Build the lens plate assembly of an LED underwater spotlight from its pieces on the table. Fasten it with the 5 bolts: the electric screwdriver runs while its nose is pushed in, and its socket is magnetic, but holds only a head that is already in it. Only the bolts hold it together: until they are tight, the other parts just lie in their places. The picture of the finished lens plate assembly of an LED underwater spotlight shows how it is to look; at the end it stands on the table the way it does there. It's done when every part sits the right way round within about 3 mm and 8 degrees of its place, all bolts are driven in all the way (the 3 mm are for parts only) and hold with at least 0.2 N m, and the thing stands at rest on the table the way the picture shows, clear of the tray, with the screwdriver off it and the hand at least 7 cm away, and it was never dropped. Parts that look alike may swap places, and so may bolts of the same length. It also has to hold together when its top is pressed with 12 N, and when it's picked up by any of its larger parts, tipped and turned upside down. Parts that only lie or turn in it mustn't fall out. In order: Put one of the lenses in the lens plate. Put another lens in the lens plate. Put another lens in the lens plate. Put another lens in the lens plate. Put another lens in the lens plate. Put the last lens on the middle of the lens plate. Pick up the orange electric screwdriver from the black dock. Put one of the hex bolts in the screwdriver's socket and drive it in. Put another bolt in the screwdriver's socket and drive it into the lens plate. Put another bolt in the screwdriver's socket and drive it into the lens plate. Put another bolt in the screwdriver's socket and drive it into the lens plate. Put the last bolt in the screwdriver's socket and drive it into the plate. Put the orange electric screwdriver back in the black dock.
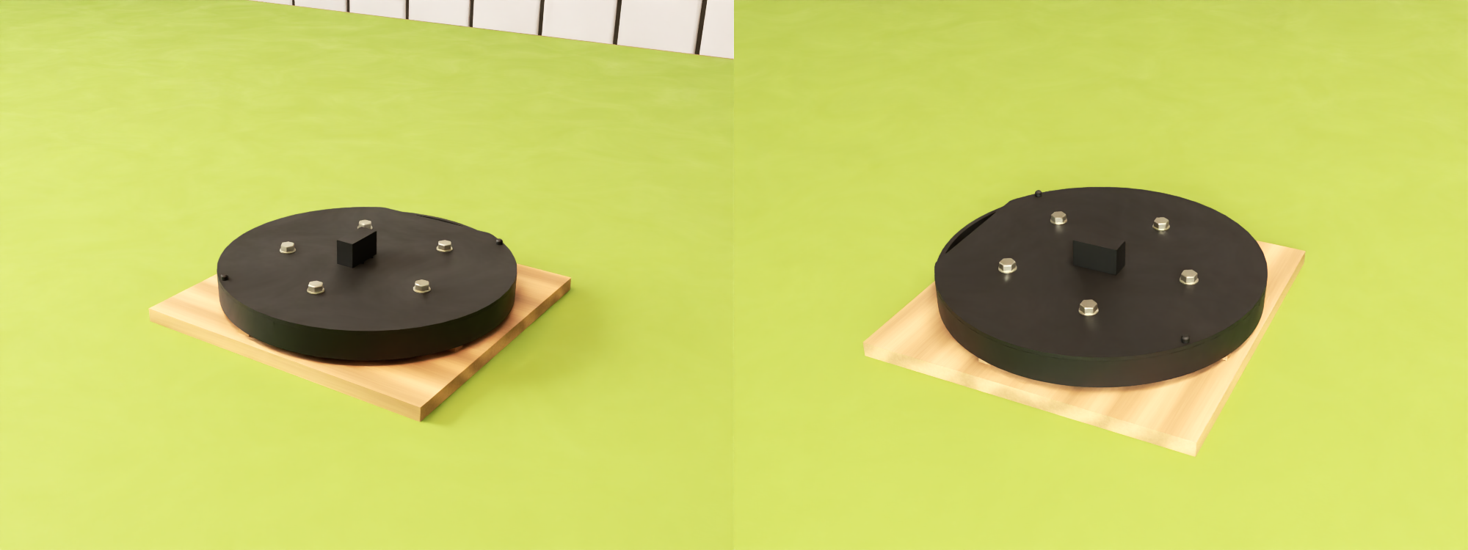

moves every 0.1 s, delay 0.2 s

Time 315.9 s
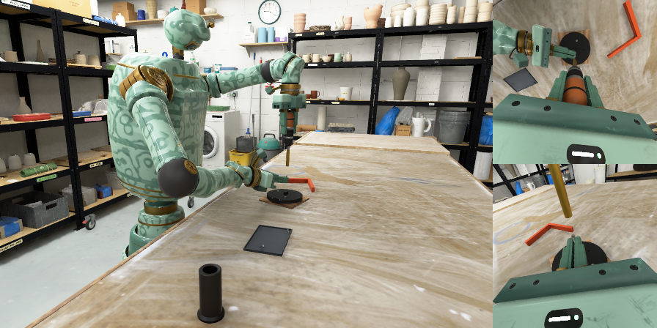C513 R535576523582522552554500416002e460549430 L535536522500600500582500557032e525480594

L499513501
L498514501
L498510500
L499506500
R499499500
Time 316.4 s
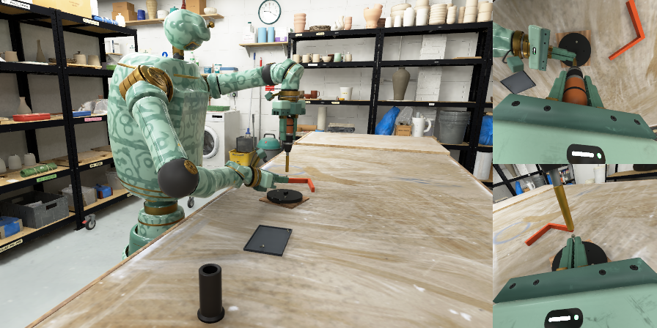C513 R535577523582522552554500416002e460549430 L535542523500600500582500557032e526484595

hold
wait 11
L499499500
L499500500
L498502500
L498503500
